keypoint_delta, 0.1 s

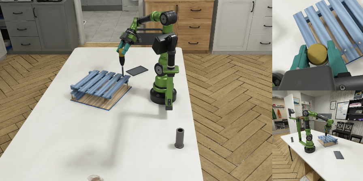R -119 691 1611, -50 70 -51, -72 0 70, 36. Camera 971, -2 52 85, 100 3 0

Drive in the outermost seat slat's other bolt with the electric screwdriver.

R501502500473500526525500476
